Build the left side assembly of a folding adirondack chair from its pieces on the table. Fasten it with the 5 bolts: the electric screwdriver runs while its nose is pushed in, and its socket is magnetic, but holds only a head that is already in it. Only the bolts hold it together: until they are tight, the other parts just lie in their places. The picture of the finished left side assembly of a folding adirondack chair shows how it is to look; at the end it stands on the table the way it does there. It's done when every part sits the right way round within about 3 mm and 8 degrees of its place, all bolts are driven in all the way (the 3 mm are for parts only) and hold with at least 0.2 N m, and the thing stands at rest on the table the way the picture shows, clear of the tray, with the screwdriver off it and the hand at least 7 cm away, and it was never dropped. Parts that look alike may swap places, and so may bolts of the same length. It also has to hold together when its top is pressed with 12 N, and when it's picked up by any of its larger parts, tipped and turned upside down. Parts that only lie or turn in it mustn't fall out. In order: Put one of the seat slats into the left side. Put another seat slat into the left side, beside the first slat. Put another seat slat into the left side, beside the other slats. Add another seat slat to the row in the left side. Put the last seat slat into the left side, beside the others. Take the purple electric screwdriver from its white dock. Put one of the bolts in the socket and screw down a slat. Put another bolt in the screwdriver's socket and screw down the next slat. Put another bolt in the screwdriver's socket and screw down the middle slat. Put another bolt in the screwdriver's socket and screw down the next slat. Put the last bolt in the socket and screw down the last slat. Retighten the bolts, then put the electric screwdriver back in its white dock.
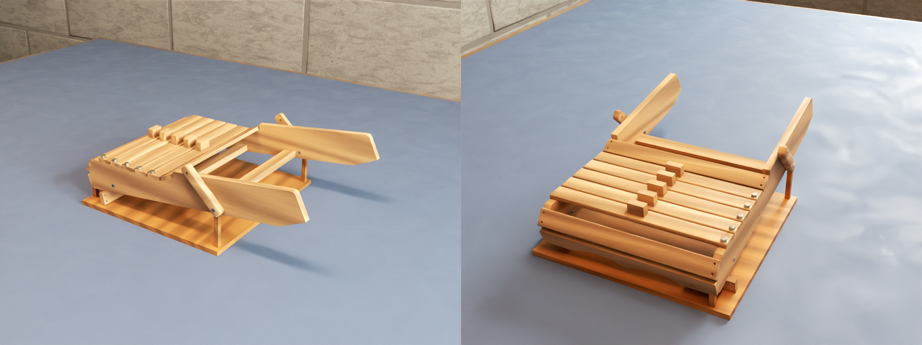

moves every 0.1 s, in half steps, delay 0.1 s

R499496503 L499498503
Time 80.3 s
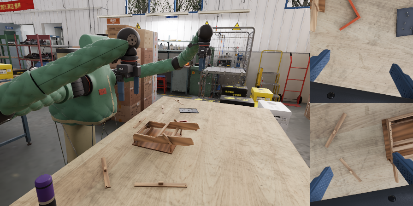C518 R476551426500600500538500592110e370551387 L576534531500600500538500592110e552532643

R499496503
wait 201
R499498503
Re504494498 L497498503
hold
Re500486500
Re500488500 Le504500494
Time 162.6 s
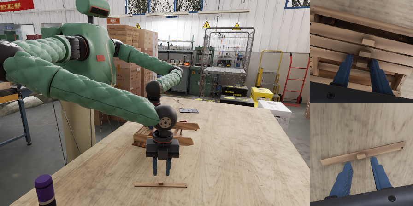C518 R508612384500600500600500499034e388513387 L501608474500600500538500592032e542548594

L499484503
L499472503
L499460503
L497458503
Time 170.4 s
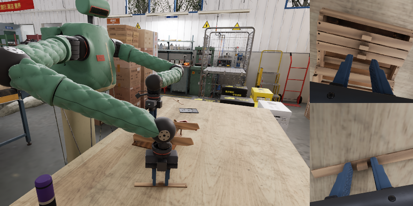C518 R508623384500600500600500499034e391517388 L501599474500600500538500592032e543544594

hold
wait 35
L499496503
R499480503e514496502 L501486513
R499458503 L508476527500500500505
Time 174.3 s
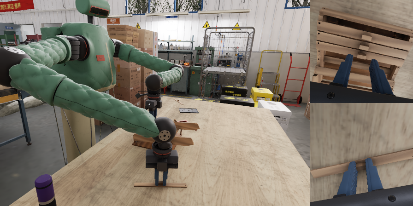C518 R508623384500600500600500499017e391517388 L501599474500600500538500592032e543545594

R499430503500510500500 L517474554500498500500
R495412504500522500500 L525482581500496500500
R498400510500532500500 L529488596500494500500
R502398519500540500500 L531494600500492500497e520498590
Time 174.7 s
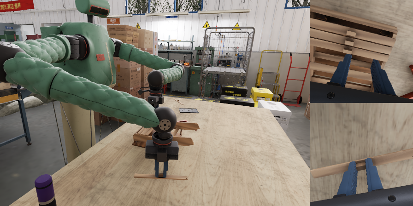C518 R508608385500600500599500489017e386511387 L505595487500600500536500593037e547543609

R501414541500546500500e506476499 L533498599502490499500
R499432566501552502500 L533502599502490499500
R498454589501558502500 L532502602500490500500
R494482601500560500500 L531506604500490500500
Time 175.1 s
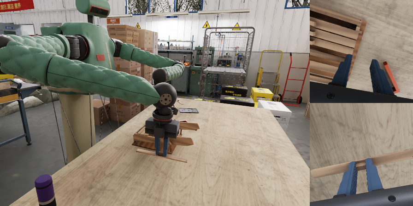C518 R508593392500600500592500460017e385507387 L511595504500600500531500595034e550541625

R497492606500562500500 L533502604500488500500
R497496606500562500500e532502503 L532502602501488502500
R496498605501564502500 L532504602501488502500
R497498606500566500500 L535504603502486499500
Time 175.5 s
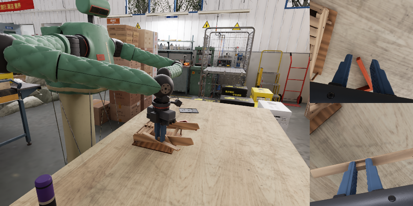C518 R508591412500600500567500426017e386507387 L518597525500600500523500597034e549542647

R495498603500564500500e542506506 L531506600502486499500e488494597
R496496605502564499500 L532502602500486500500
R498496604500562500500 L532502602500486500500
R497494606501560502500 L535500603500486500500
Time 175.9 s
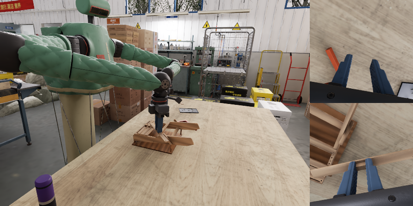C518 R507591436500600500521500402017e394508388 L526598548500600500513500599034e544539676

R496498609501558502500e562506512 L533506604500486500500e465484599
R497498606500554500500 L533506604500486500500
R500504603500548500500 L534504601500486500500
R496516596500540500500 L531504600502486499500
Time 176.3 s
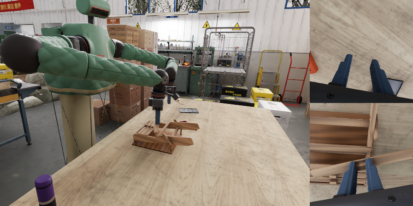C518 R507591455500600500486500401017e402508389 L532599567500600500504500600034e538536693

R496530576502530499500 L532504602502486499500e453476586
R497542552502522499500 L533504604500486500500
R497542528e533520511 L532504602500486500500
R497536512500504500500 L531504600500486500500e445476574
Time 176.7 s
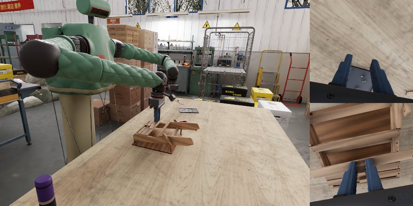C518 R506597471500600500463500407017e412513392 L539600587500600500494500600034e527531712

R497520503 L531504600500486500500
L531502600500486500500
L529506601502488499500
L531504600502488499500
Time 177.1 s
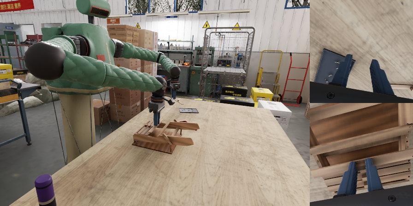C518 R506602473500600500462500408017e414514393 L546602611500600500483500598034e511524733

L531506600500488500500
R499498498 L530506598500490500500
L532506597500490500500
L532506597502490499500
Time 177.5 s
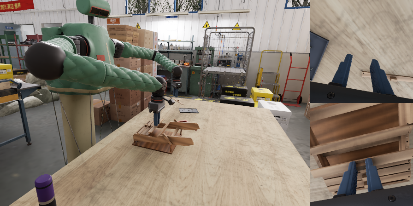C518 R506602473500600500462500408017e414514393 L552604629500600500476500597034e501520741

L531510596502492499500
L530512592500492500500
L527514582500494500500
L521516567502496499500
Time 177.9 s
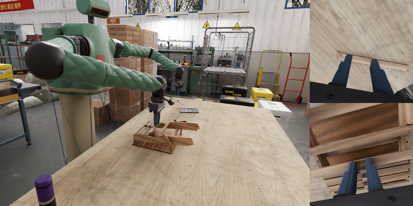C518 R506602473500600500462500408017e414514393 L559606649500600500470500595034e491515749

L514518546
L506520528
L500514511
hold
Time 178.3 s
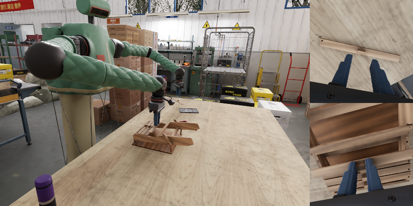C518 R506602473500600500462500408017e414514393 L563611660500600500468500595034e487513752

hold
hold
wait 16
R497502499
R498506501498500501500
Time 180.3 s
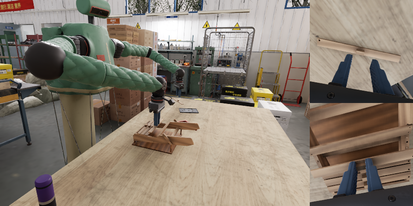C518 R506602473500600500462500408017e414514393 L563612660500600501468499595034e487514752

R498510501
R497512499
R497512499
R497510499
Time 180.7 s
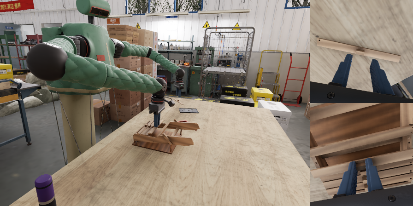C518 R506605473499600499462499408017e415515393 L563612660500600501468499595034e487514752

R497506499
R497506499
R497504499
R497504499
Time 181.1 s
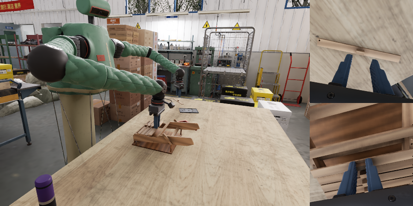C518 R506607473499600499462499408017e415516393 L563612660500600501468499595034e487513752

R497504499
hold
hold
R497502499498500501515
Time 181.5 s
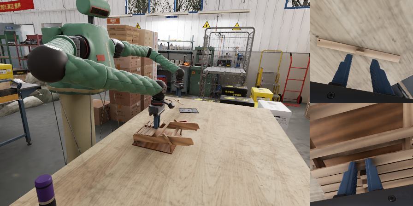C518 R506607473500600500462499408017e415516393 L563612660500600501468499595034e487514752

R497500499
hold
R497500499499500498500
hold
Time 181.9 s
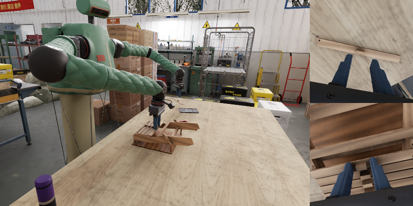C518 R507607473499600499462499408032e416516393 L563612660500600501468499595034e487514752

R496488500
R497474499
R499462498
R497458499
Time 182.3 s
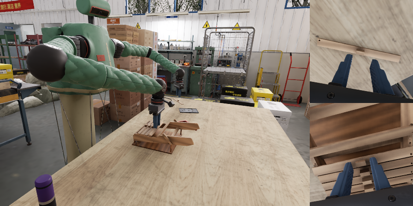C518 R506604473500600499462499408032e415515393 L563612660500600501468499595034e487513752

R497468499
hold
hold
hold
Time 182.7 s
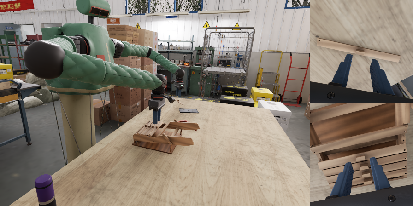C518 R506599473500600499462499408032e414513393 L563612660500600501468499595034e487514752

R498498501
hold
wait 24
R497502499
R498518501
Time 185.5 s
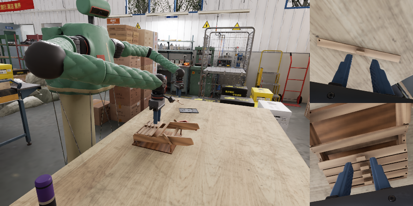C518 R506599473500600499462499408032e414513393 L563612660500600501468499595034e487514752

R498532501502500499500
R498534501
R497526499502500499500
R497514499
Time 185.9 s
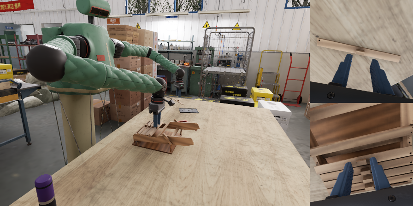C518 R507605473500600499462499408032e415516393 L563612660500600501468499595034e487514752

hold
hold
R497498499500500500468
hold
hold
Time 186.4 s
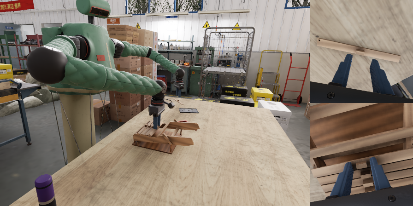C518 R507607473500600500462500408032e415517393 L563612660500600501468499595034e487514752

hold
hold
hold
R500494500498500496500
R502484499494500487500
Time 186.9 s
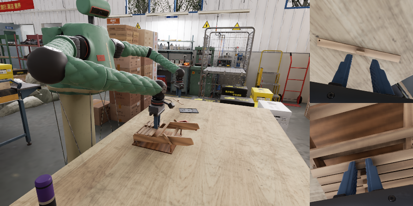C518 R507607473500600500462500408017e415517393 L563612660500600501468499595034e487514752

R499476498493500479500e489488496
R494476496493500479500 Le510500493
R490482498493500484500e485496496
hold
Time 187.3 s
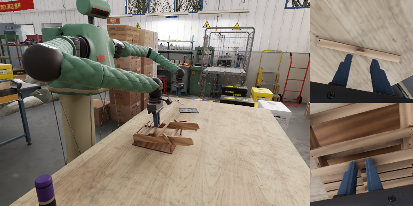C518 R507603473512599495462500407017e411514392 L563611660500600501468499595034e487512752

R496500500498500496500
hold
hold
hold
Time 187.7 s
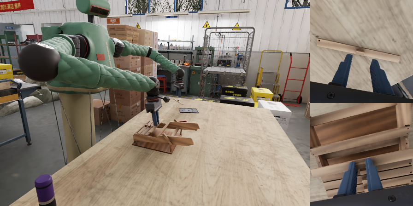C518 R506602473515599493462500408017e410515392 L563612660500600501468499595034e487513751

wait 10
R497498499
hold
hold
hold
hold
R497502499
R495508498
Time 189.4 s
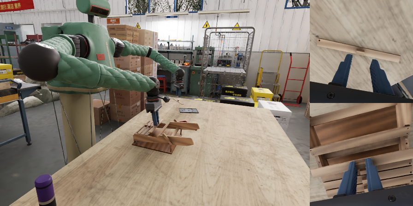C518 R506602473515599493462500407017e410515392 L563612660500600501468499595034e487513751

R495512498
R497512499
R498512501
R498510501
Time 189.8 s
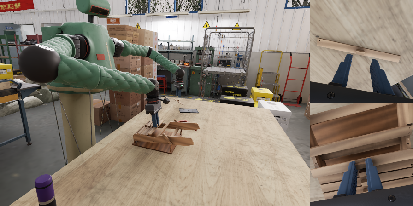C518 R506605473515599493462500408017e410516392 L563612660500600501468499595034e487513751

R497508499
R497504499
R496504500
R497504499
